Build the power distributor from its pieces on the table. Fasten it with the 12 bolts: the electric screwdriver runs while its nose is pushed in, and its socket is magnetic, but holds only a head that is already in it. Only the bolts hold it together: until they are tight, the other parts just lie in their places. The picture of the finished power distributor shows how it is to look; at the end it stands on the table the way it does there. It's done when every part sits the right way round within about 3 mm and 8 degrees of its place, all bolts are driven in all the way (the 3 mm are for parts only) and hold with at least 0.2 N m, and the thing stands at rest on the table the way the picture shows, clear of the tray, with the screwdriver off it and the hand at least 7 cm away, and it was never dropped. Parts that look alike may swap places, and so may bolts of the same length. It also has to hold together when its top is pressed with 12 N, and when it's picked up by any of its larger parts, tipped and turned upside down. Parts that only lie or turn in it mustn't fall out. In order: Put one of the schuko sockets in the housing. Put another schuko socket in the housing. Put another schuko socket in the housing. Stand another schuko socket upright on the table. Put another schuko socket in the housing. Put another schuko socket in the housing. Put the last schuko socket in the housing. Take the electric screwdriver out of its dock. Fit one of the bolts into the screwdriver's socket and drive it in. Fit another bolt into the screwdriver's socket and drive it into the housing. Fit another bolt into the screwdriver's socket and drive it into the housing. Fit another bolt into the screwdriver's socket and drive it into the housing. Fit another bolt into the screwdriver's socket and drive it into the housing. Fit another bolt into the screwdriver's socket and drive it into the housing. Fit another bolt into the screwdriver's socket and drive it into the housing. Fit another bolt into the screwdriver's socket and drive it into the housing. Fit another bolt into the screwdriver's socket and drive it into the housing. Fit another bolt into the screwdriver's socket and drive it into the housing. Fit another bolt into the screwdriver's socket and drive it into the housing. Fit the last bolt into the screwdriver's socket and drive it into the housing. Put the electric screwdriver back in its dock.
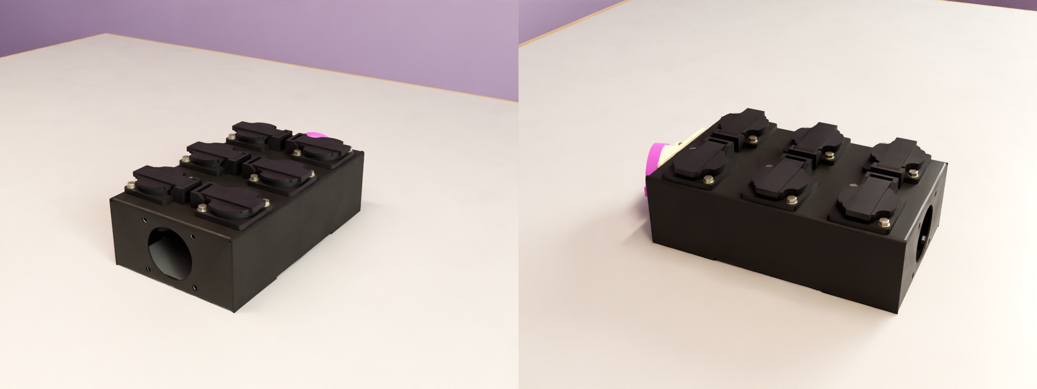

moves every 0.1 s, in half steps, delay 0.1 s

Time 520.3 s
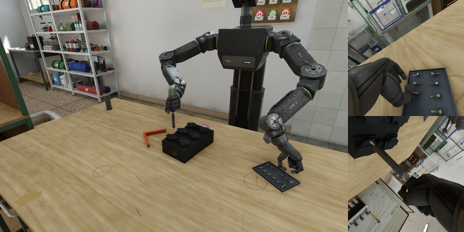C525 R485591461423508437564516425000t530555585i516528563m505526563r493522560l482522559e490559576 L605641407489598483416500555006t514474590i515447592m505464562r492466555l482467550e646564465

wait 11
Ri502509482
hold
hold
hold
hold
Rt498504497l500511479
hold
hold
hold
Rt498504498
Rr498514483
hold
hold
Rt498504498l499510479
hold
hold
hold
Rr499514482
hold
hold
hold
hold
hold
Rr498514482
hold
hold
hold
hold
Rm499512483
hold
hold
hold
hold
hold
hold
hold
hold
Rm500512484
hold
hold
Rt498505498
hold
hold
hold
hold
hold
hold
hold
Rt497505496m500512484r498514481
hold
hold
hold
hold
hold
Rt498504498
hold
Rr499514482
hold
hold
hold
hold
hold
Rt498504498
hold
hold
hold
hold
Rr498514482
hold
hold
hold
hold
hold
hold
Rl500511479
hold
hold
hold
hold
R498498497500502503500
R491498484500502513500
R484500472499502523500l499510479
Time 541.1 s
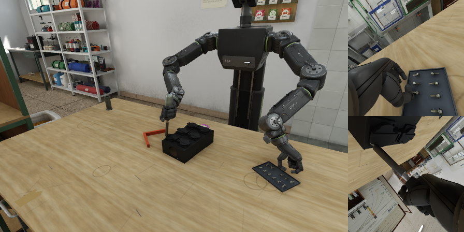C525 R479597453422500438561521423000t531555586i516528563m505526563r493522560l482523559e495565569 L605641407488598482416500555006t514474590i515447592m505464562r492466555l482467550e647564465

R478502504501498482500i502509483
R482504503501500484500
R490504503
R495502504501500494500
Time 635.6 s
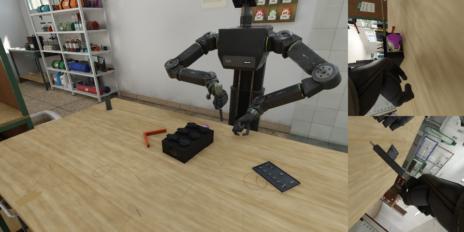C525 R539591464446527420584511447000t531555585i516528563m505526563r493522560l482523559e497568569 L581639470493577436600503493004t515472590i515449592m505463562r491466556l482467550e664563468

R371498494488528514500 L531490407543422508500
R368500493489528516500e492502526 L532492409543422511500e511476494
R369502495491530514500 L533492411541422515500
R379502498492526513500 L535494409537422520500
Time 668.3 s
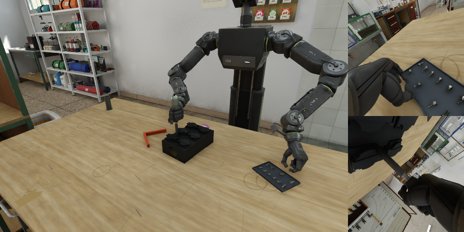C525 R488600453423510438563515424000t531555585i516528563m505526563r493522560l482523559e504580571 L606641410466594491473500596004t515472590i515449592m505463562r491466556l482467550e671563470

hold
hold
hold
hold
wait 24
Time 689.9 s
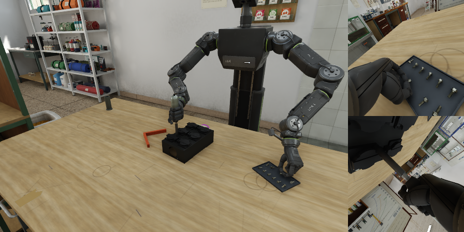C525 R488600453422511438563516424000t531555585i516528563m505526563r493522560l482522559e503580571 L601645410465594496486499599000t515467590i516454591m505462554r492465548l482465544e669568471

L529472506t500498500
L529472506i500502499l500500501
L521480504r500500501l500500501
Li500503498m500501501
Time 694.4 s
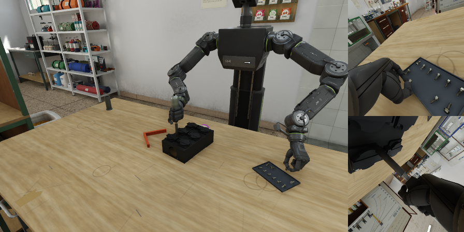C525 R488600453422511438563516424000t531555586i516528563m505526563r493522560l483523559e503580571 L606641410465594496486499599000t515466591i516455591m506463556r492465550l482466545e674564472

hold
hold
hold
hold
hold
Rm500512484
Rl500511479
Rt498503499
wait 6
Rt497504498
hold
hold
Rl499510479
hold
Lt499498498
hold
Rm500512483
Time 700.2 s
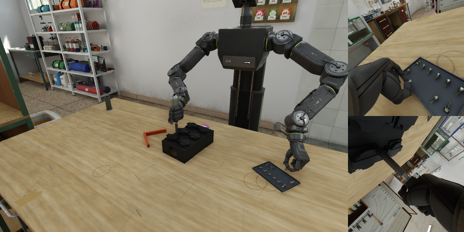C525 R488600453422511438563516424000t531555586i516528563m504526563r493522560l482522559e503580571 L606641412466594496486499599000t515467590i516455591m506463556r492465550l482466545e675564472

R504472505 L502496570497496500500
R504462505 L504496589
R502456503 L502500600500496500500
R500460503 L504502602500496500500e522498513
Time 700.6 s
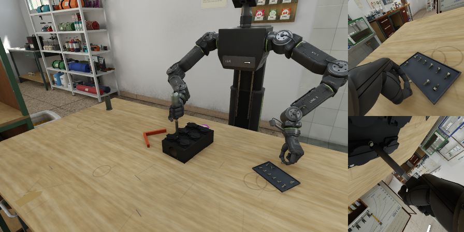C525 R489595453422511438563516424000t531554586i516528563m504526563r493522560l482523559e501577572 L607640424466594494484501599000t515467590i516455591m506463556r492465550l482466545e680564475

R500472503t497504497 L502502603500494500500
L500502604
L499502606503494500500
L499500606
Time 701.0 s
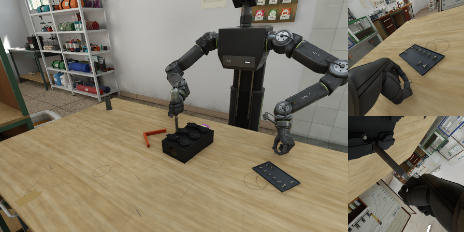C525 R489592453422511438563516424000t531555585i516528563m504526563r493522560l482523559e500575572 L607641443466594493480501598000t515467590i516455591m506463556r492465550l482466545e683565477

L503500605502494499500
Rt498504498 L506502608500496500500i500503498
Rm500512484 L506502608500496500500
L505502601500496500500e497522512
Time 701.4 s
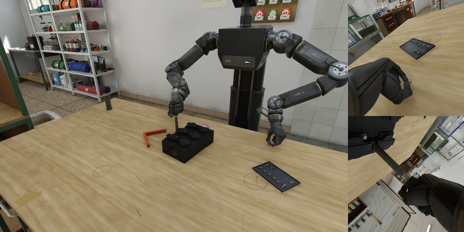C525 R489592453422511438563516424000t531555585i516528563m505526563r493522560l482523559e500575572 L608641461466594492477501597000t515467590i516455591m506463556r492465550l482466545e685568480

L504502579500496500500
L502502556
L499504543
L493502540501500502500e513550545
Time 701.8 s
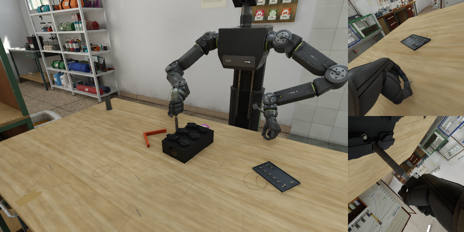C525 R489592453423511438563516424000t531555585i516528563m505526563r493522560l482523559e500574572 L608642470466594491476501597000t515467590i516455591m506463556r492465550l482466545e684571482

L499506533500498500500e530568577
L507516520
L510522510499498498500e515536546
L505518504
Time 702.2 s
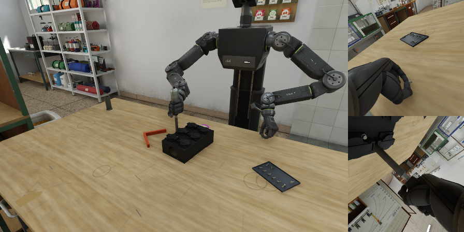C525 R489592454422511438563516424000t531555585i516528563m505526563r493522560l482523559e500575572 L608644474467594491475500597000t515467590i516455591m506463556r492465550l482466545e688580492

hold
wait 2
R502496503l500511478
hold
hold
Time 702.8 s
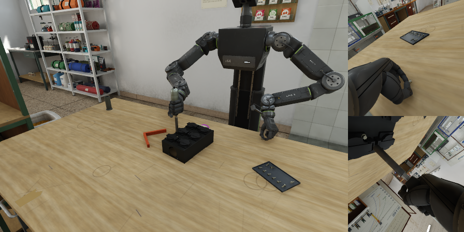C525 R489592453422511438563516424000t531555585i516528563m505526563r493522560l483523559e500575572 L608645474467594491475500597000t515467590i516455591m506463556r492465550l482466545e688581493

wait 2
L500500503
L500504503
L501508502
L501508502
Rl499510479 L502506499
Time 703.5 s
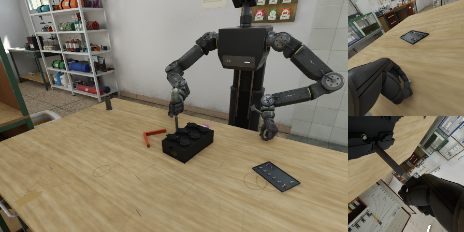C525 R489592453422511438563516424000t531555585i516528563m505526563r493522560l483523559e500575571 L608646474467594491475500597000t515467590i516455591m506463556r492465550l482466545e688581493

L500506500
L500506500
L501506502
L501506502
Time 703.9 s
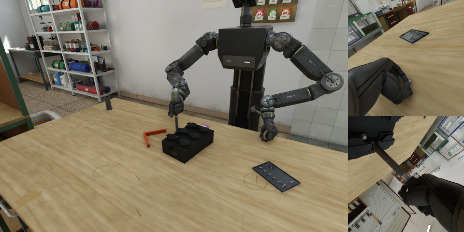C525 R489592453422511438563516424000t531555585i516528563m505526563r493522560l482522559e500575571 L608647473467594491475500597000t515467590i516455591m506463556r492465550l482466545e688582493

Lt500498499
Ri502509482 L501498502
hold
hold
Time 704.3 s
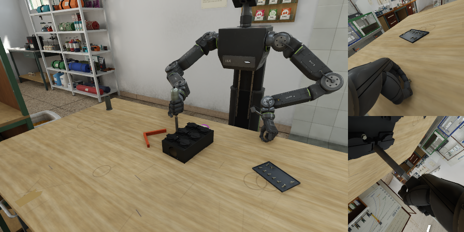C525 R489592453422511438563516424000t531555585i516528563m505526563r493522560l482522559e500575571 L608648473467594491475500597000t515467590i516455591m506463556r492465550l482466545e688582493

hold
hold
hold
hold
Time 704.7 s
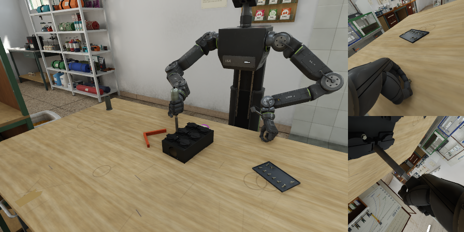C525 R489592453422511438563516424000t531555585i516528563m505526563r493522560l482522559e500575571 L608648473467594491475500597000t515467590i516455591m506463556r492465550l482466545e688581493

hold
hold
hold
hold
hold
Li500502499
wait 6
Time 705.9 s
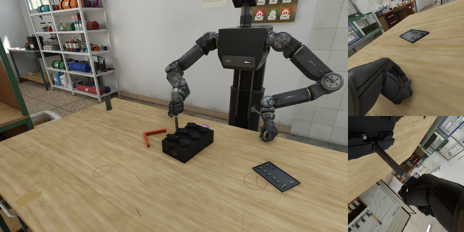C525 R489592453422511438563516424000t531555585i516528563m505526563r493522560l482522559e500575571 L608648473467594491475500597000t515467590i516455591m506463556r492465550l482466545e688581493

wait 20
Lt499497499
hold
Li500501500
Lt500499500
Lt501501500i500500499
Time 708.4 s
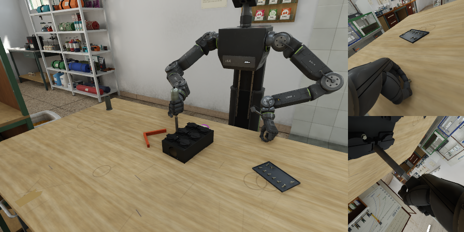C525 R489592453422511438563516424000t531555585i516528563m505526563r493522560l482522559e500575571 L608648473467594491475500597000t514467590i516455591m506463556r492465550l482466545e688581493

Lt501502500i500499500
Lt501503500i500498500
Rl500511479 Lt500502500i500498500
Li500498500m500500502r500500502l500500501
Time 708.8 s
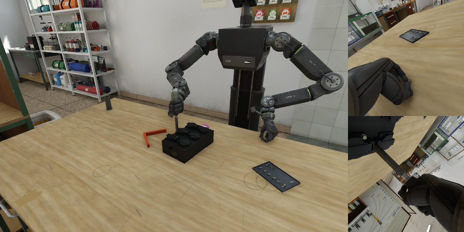C525 R489592453422511438563516424000t531555585i516528563m505526563r493522560l482522559e500575571 L608648473467594491475500597000t515469590i516453591m506463556r492465550l482466545e688581493

Lt499501500i499498501m500500504l500501503
Lt499502500i499497501m500500505l500501503
Lt499503500i499497500r500500502l500501503
Lt500503500
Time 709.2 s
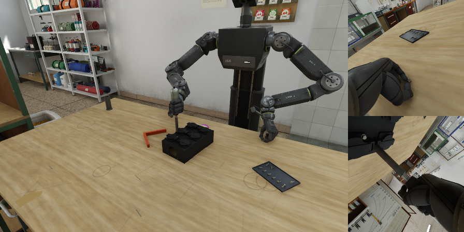C525 R489592453422511438563516424000t531555585i516528563m505526563r493522560l483523559e500575571 L608648473467594491475500597003t514472590i515449591m506464562r492465553l482467549e688581493

Li500499500r500500502
Rt498504497l499510479 Lm500500501
Lr500501502
hold
L500496503
L501490504
L501478504500502500500
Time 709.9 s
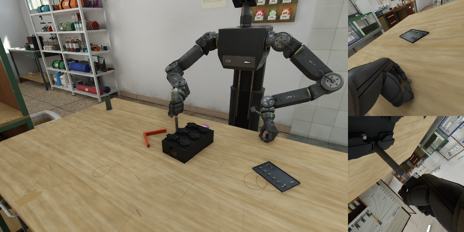C525 R489592453422511438563516424000t531555585i516528563m505526563r493522560l482522559e500575571 L608647473467594491475500597004t514473590i515449592m506464562r492466556l482467549e688581493

L502468503500506500500
Rt498503499 L500470500499524498500
L499478498499546496500
L496488498498566494500
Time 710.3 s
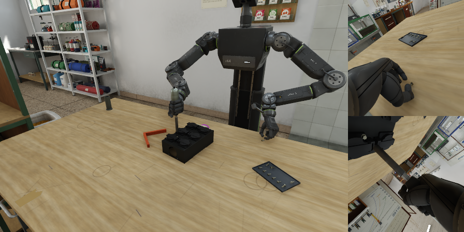C525 R489592453422511438563516424000t531555585i516528563m505526563r493522560l482522559e500575571 L608643473467594495487501599004t514473590i515449592m506464562r492466556l482467549e690577491

L496494498500576493500
L496496498500582493500
L496496498498584494500
L496496498496586495500
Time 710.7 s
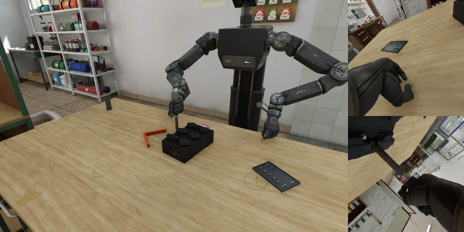C525 R489592453422511438563516424000t531555585i516528563m505526563r493522560l482522559e500575571 L607642473473596510537501593004t514473590i515449592m506464562r492466556l482467549e694567488

L498496497496586495500
L496496498496586495500
L496496498496586495500
L494494499495586496500
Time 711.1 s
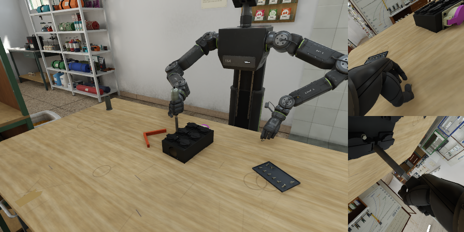C525 R489592453422511438563516424000t531555585i516528563m505526563r493522560l482522559e500575571 L607642473483597518573500568004t514473590i515449592m506464562r492466556l482467549e695559484

Rt497504498i502509483 L493494498493584498500
L493494498494578499500e453454447
L493494498494570499500
L496496495492566499500
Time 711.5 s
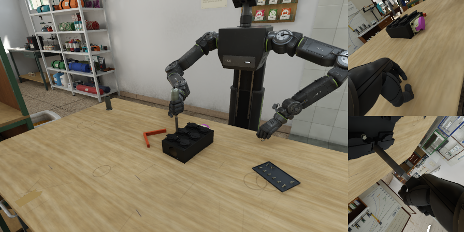C525 R489592453422511438563516424000t531555585i516528563m505526563r493522560l482522559e500574572 L606642473494598521597501523004t514473590i515449592m506464562r492466556l482467549e689552476

L496496495492570499500
L494494499493578500500
L492492503495584504500
L492492506494586505500
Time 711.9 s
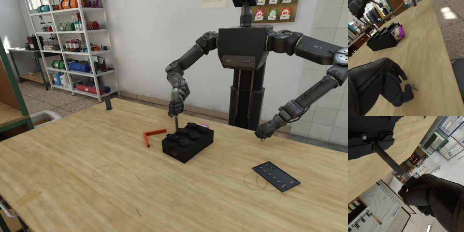C525 R489592453422511438563516424000t531555585i516528563m505526563r493522560l482522559e500574572 L606642472502598517599500485004t514473590i515449592m506464562r492466556l482467549e683552473

L492494503494586505500
L494496505492586503500
L494496502492584503500
L495496504494584505500e443512477
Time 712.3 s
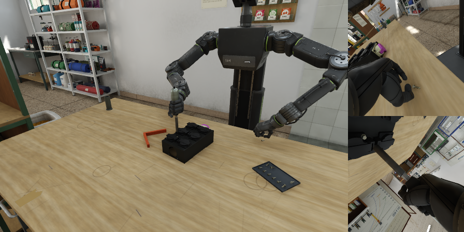C525 R489592453422511438563516424000t531555585i516528563m505526563r493522560l482522559e500574572 L605641472507599511580502439004t514473590i515449592m506464562r492466556l482467549e676556470

L496496501494584505500
L496496501495578504500
L498496501495566504500
L498498501497548502500
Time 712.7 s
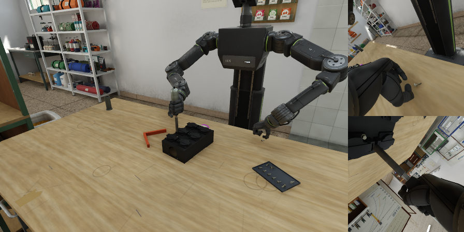C525 R489592453422511438563516424000t531555585i516528563m505526563r493522560l482522559e500574572 L604641472507600505545501410004t514473590i515449592m506464562r492466556l482467549e668557467

L500500503498528501500
hold
L501502502
Rt498503498
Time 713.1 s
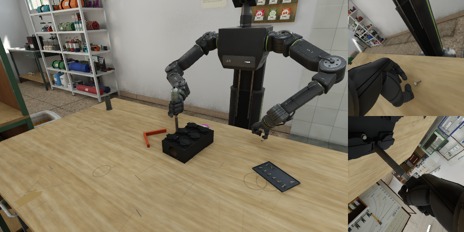C525 R489592453422511438563516424000t531555585i516528563m505526563r493522560l482522559e500574572 L604641472507600504533501406004t514473590i515449592m506464562r492466556l482467549e665558466

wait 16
Rm501512484
hold
Rt498504498
hold
Rm500512484
hold
Rm499512484
hold
hold
hold
hold
hold
hold
hold
hold
hold
Ri501509482
hold
hold
hold
hold
L501500504
L504504505
L508506507
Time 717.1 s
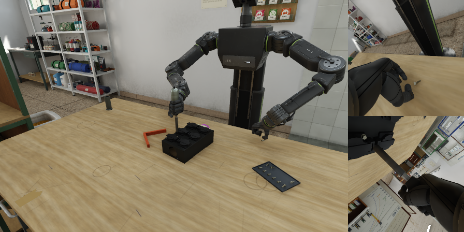C525 R489592453422511438563516424000t531555585i516528563m505526563r493522560l482522559e500574572 L604641472507600504533501406004t514473590i515449592m506464562r492466556l482467549e665558466

L509508506498498501500
Ri502509483 L510508507
L509510506
L509510506500498500500
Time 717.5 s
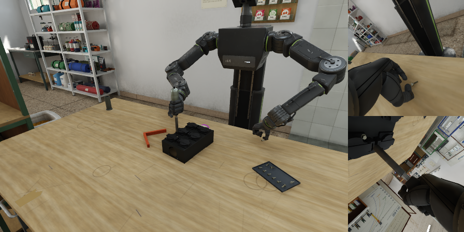C525 R489592453422511438563516424000t531555585i516528563m505526563r493522560l482522559e500574572 L606643473507600503534501406004t514473590i515449592m506464562r492466556l482467549e666558467

L508510504
L508508504
Rt497504498 L509508506
L508510504500498500500
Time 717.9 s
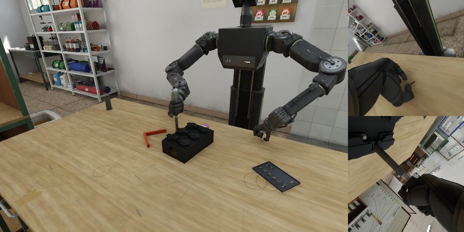C525 R489592453422511438563516424000t531555585i516528563m505526563r493522560l482522559e500574572 L607645473507600503535501406004t514473590i515449592m506464562r492466556l482467549e667559467

L505510504
L502508503
L500506503
L500506503
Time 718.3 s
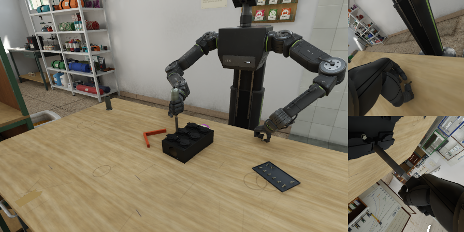C525 R489592453422511438563516424000t531555585i516528563m505526563r493522560l482522559e500574572 L607647473507600504536501407004t514473590i515449592m506464562r492466556l482467549e667560468

L500506503
L500506503
L501506502
L501508502
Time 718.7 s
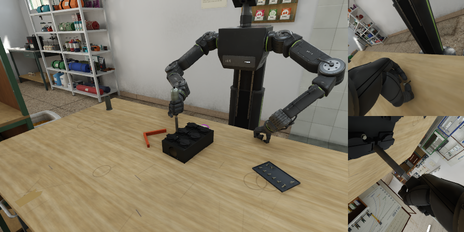C525 R489592453422511438563516424000t530555585i516528563m505526563r493522560l482522559e500574572 L607648473507600504536501407004t514473590i515449592m506464562r492466556l482467549e666561468

L501508502
L501498502
Lt500499501i500499501
hold
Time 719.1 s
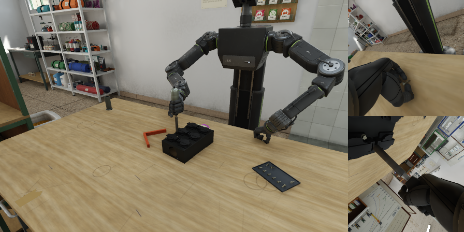C525 R489592453422511438563516424000t530555585i516528563m505526563r493522560l482522559e500574572 L607648473507600504536501407004t515473590i515449591m506464562r492466556l482467549e666561468

Rt498504498
hold
Li499500500
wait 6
Lt500501500
hold
hold
hold
hold
Rt498505497
Rm500512484
Lt501500500
hold
hold
hold
hold
Lt499500500
Rt498504498 Li500501500
Lt500497499i501503499m500500499r500500499
L500500503t501495498i501505498m500500497r500500497l501499498
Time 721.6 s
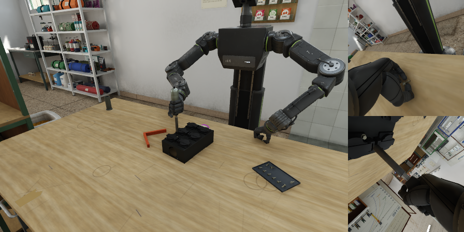C525 R489592453422511438563516424000t531555586i516528563m505526563r493522560l482522559e500574572 L607648473507600504536501407003t514472590i515449591m506464562r492466555l482467549e666561468

Lt501494498i501505498
Li500504498m500500497
Lt500497499i500503499m500500497r500500498l500500498
L501500502r500500498
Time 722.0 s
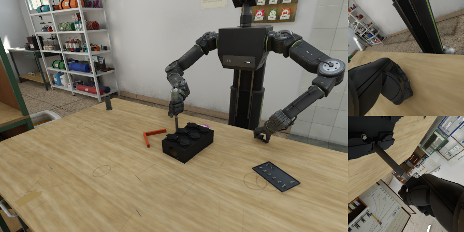C525 R489592453422511438563516424000t531555586i516528563m505526563r493522560l482522559e500574572 L607648473507600504536501407000t515467589i516454590m506464559r492466553l483467547e666561468

Lt500497499m500500497r500500498l500500498
Li500503499r500500498l500500498
Lm500500497r500500498
Lr500500498l500499498
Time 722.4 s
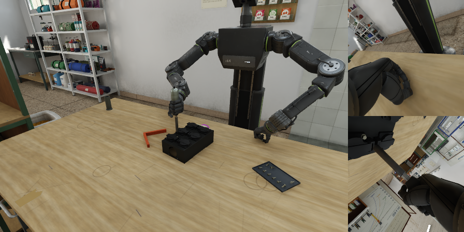C525 R489592453422511438563516424000t531555586i516528563m505526563r493522560l482522559e500574572 L607648473507600504536501407000t515467589i516454590m506464555r492466550l482467545e666561468

Lt500497499r500499498
Lm500499499
Rt497504497 Ll500499499
Lm500499499r499499499
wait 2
Lr500499499
hold
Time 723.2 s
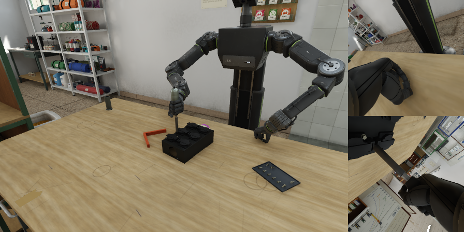C525 R489592453422511438563516424000t530555585i516528563m505526563r493522560l482522559e500574572 L607648473507600504536501407000t515467589i516454590m506462553r491464547l482465543e666561468

Rt498503499
Le523560535
hold
L504502502
hold
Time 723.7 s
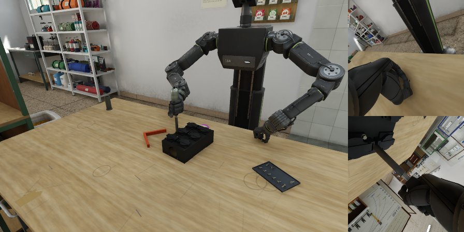C525 R489592453422511438563516424000t531555585i516528563m505526563r493522560l482522559e500574572 L607648473506600504535501407000t515466589i516454590m506462553r491464547l482465543e669568472

L501500502i501503500
L501498502t501498500i500502500r500500501
L502494503t501499500m500500501l500500501
L502488503m500500502r500501501l500501501
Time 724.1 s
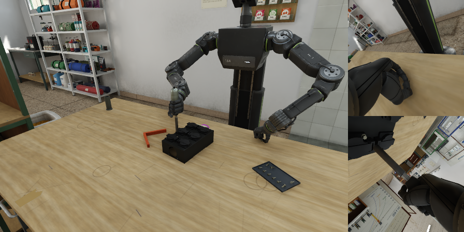C525 R489592453422511438563516424000t531555585i516528563m505526563r493522560l482522559e500574572 L607648473507600504536501407000t515467589i516454591m506462553r492464547l482465543e670568472

L497480500r500501501l500501502
L488472497t500498499r500501501
L482466496m500501501r500500501
L479466496m500501501r500500501l501500501
